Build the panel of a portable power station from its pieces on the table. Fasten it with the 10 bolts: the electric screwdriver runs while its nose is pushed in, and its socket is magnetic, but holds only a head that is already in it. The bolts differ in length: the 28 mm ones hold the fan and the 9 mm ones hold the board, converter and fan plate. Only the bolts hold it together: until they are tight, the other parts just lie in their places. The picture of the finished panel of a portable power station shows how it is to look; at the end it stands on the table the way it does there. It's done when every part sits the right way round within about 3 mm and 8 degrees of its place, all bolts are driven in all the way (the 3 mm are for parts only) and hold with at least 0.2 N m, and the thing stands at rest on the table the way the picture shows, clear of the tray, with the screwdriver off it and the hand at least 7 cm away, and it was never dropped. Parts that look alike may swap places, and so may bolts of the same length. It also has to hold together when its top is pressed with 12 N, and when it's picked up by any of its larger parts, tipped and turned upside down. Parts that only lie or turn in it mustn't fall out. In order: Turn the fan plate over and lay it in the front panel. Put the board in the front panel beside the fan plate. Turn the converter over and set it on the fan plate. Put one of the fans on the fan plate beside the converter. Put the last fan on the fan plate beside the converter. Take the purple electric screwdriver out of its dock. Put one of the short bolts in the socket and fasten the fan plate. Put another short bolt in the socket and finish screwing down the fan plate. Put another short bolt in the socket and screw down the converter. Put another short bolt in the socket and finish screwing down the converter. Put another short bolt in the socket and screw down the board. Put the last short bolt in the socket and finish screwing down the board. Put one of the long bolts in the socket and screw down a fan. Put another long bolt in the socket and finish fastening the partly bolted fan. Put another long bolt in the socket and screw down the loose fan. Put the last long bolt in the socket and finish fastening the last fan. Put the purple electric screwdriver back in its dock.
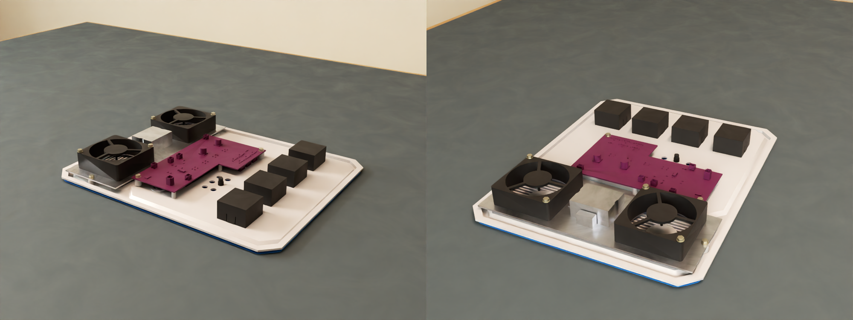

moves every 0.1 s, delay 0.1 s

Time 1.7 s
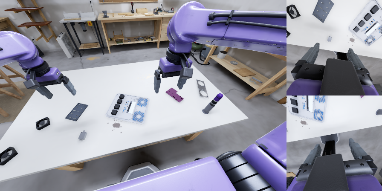C550 R529572320500600500597500522094e601520277 L408588325501600498596499527094e394525241

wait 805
R505498502501497500500 L503500497
R514495505501491501500e517515505 L508500491
R525493509502485502500e528528509 L512500487
R534492512503481503500e535539512 L513499486
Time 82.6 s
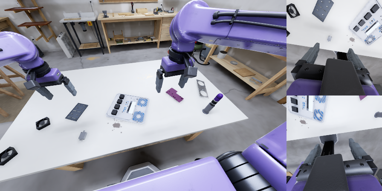C550 R532571321499600501596500528094e603521277 L409588323501600498596499527094e395525241

R538493515504479503500e535543511 L511499490
R539494515504479503500e532545509
R539497516504478502500
R539499515504478502500e523538500
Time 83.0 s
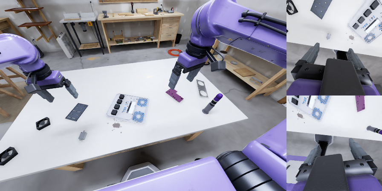C550 R545569326494600505586503552094e614536281 L412588320501600498596499527094e394524238

R539504515504478502500
R539510514503478502500
R538521514503478502500
R537533514503479502500
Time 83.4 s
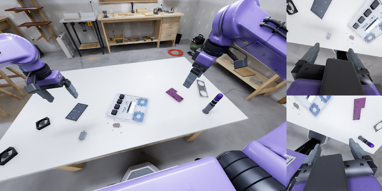C550 R559570332489599507568502573094e623549280 L412588320501600498596499527094e394524238

R533545513504481502500
R529553511503484502500
R524556509503486501500
R520553507502489501500
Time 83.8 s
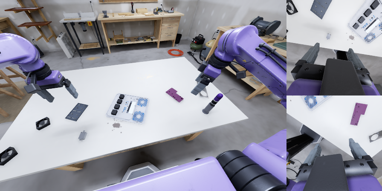C550 R571586337484598508550501587094e629564276 L412588320501600498596499527094e394524237

R515544505502491501500
R510530504501494501500
R506517502
hold
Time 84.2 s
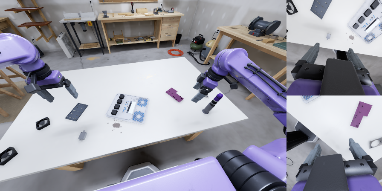C550 R576601339482598508540500592094e632575271 L412588320501600498596499527094e394524238

hold
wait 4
L501500500 B500500498
R503500498 L502500502500501500500 B500500492
R507500496500501500500 L506500505500502500500 B500500484
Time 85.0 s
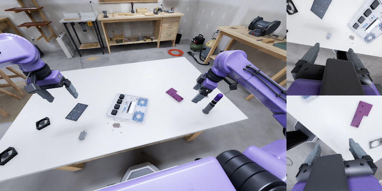C550 R577602339482598508540500592094e632576271 L412588320501600498596499527094e394524238

R513500492500503500500 L511500510500503500500 B500500476
R517500490500504500500 L515499512500503500500 B500500468
R518500489500504500500 L516499513500504500500 B500500461
R518500489500504500500 L516500513500504500500 B500500454
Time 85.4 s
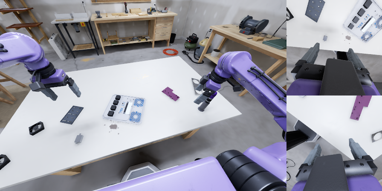C550 R580602337482598508542500591094e633579268 L416588323501600498597499524094e396524241

R516500489500504500500 L515500512500504500500 B500500448
R515500489500504499500 L515501511500504500500 B500500442
R515501490500504499500 L515499511501504500500 B500500436
R514500490500503500500 L514500510501504500500 B500500430
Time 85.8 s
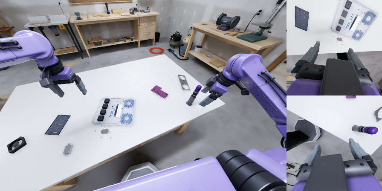C550 R586602333483598510547500588094e633585263 L421588327501600497598499519094e399523246

R514500491500503500500e501506488 L513500510501503500500 B500500425
R512500491499503500500 L512500508500503500500 B500500422
R510500492499503500500 L511499507 B500500418
R508499493 L509499506500502500500 B500500415
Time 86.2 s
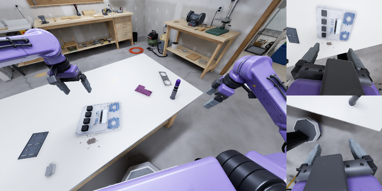C550 R591602330483598510550500586094e633588259 L425588331501600498599499515094e402523250

R508500494500502499500 L508499505500502500500 B500500413
R507500494 L507500504 B500500411
R505500495 L505500503 B500500410
R503500496500501500500 L504500503501501500500 B500500410
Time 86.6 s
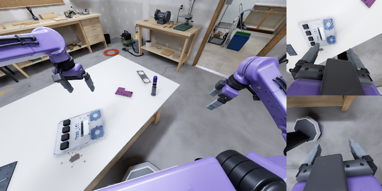C550 R594602327484598511553500585094e633589256 L429587333501600497599499512094e404522252

R502500498 B500500410
B500500411
R499499500 L499500499 B500500413
R497499502 L497500497 B500500416
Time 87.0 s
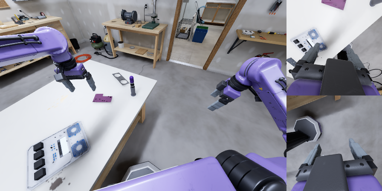C550 R595602326484598511553500584094e633590255 L430587334501600498599499511094e405522253

R495499503500499500500 L495500496500499500500 B500500419
R494500504500498500500 L493500495500498500500e493501496 B500500423
R493500505 L492500495 B500500427
R492500506500498500500 L491500494500498500500 B500500432
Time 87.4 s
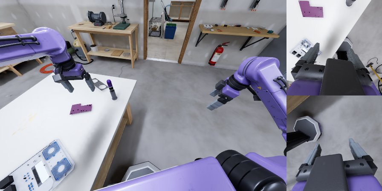C550 R593602327484598510553500585094e633589256 L428587333501600498599500512094e404522252

R490500507500498500500 L490500493500498500500 B500500438
R489499508500497500500 L489500492500497500500 B500500444
R488500509500497500500 L487500491500497500500 B500500450
R486499509500496500500 L486500490500496500500 B500500457
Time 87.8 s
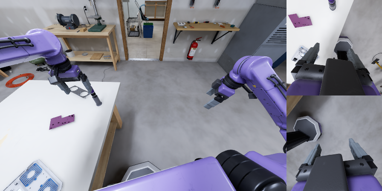C550 R590602330483598510550500586094e633587259 L425588330501600498599499515094e401523249

R485500510500496500500 L485500489500496500500 B500500464
R484499510501496500500 L485499489500496500500 B500500471
R484500511501496500500 L485500488500496500500 B500500479
R483500511501496500500 L485500487500496500500e489503486 B500500487
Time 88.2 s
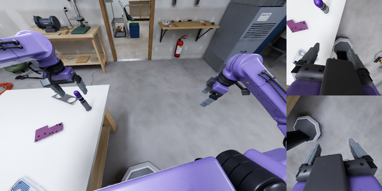C550 R585602333483598509546500589094e633583264 L420588327501600498598500520094e399523245

R482500511500496500500 L484500486500496500500
R482499510500496500500 L484500486499496500500 B505500499
R485499508500497500500 L486500489 B515500500
R490500507 L491501494499498500500 B527500500
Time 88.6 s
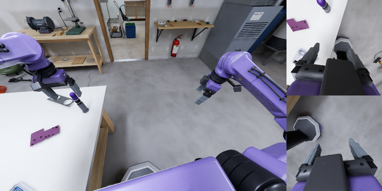C549 R579602337483598508542500591094e632578269 L415588322501600498597499524094e395524240

R494502508 L494502500 B538500501
L498502502499499500500 B548500501
R499501503500499500500 B557500500
B563500500
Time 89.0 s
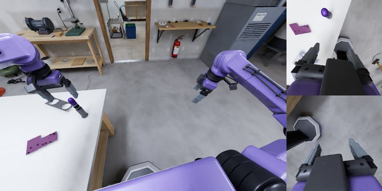C549 R576602339483598508540500592094e632575271 L412588320501600498597500526094e394524238

L500500501500500500500 B568500500
B571500500
B572500500
B571500501
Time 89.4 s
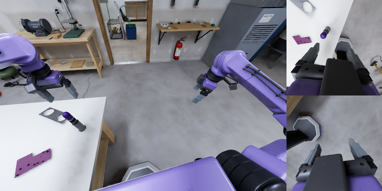C550 R577602339483598508539499592094e632575271 L412588320501600498596500527094e394524238

B568500501
L500500499 B563500500
B556500500
B547500500
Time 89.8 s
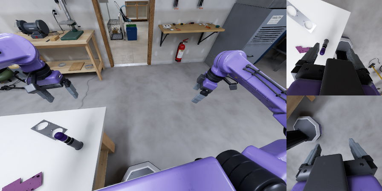C550 R577602339483598508539500592094e632575270 L413588320501600498596500526094e394524237

B537500500
B527500500
B516500500
B506500501
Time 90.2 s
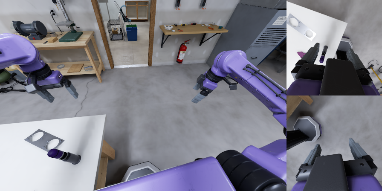C550 R577602339483598508539500592094e632575270 L413588320501600497596500526094e394524237

R499499498 L499499496 B500500505
R495499500500499500500 L496498493501499500500 B499500512
R489499504500498500500 L491499491500497500500 B499500520
R485500509500497500500 L487501490500496500500 B500500527
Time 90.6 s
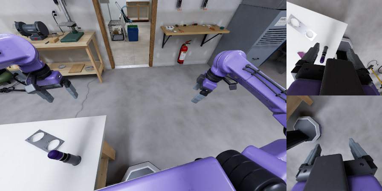C549 R576602339482598508539500592094e631575271 L412588320501600498596500527094e393524237

R483500510500496500500 L485501489500496500500 B500500534
R483500509500496500500 L486500487500496500500 B500500540
R483500507500496500500 L487499486500497500500e491506486 B500500546
R484499507500497500500 L488499486500497500500 B500500552
